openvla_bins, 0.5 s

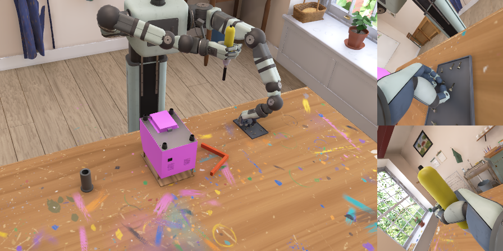R 187 -292 1551, 94 -20 29, 35 60 -72, 0, tips 12 40 101, 18 40 104, 3 36 102, -9 34 98. L 263 4 1958, -12 77 63, 96 26 -12, 1, tips 15 -29 90, 15 -50 91, 5 -36 62, -9 -34 55. Base. Camera 1218, 7 -77 -63

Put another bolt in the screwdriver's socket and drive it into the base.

128 128 128 128 128 128 1 129 128 128 128 128 128 128 128 128 128 128 128 128 128 128 128 128 128 0 128 125 127 129 130 127 128 128 125 128 128 125 128 128 128
